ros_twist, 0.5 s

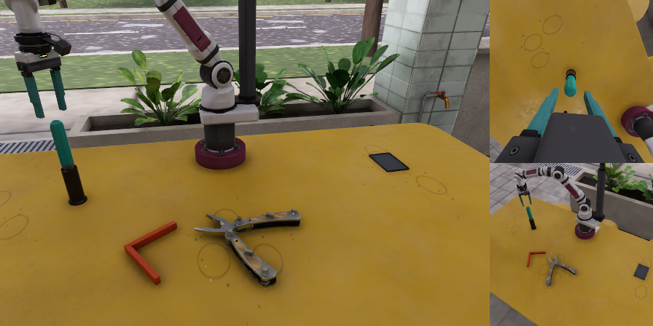R 179 -421 266, -2 -4 -100, -80 59 -1, 50. Camera 1041 -95 548, -87 15 -48, 17 99 0

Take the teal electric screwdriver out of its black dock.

twist: {linear: {x: 0.006, y: 0.005, z: -0.074}, angular: {x: 0.00, y: 0.00, z: 0.25}}
gripper: {position: 0.044}
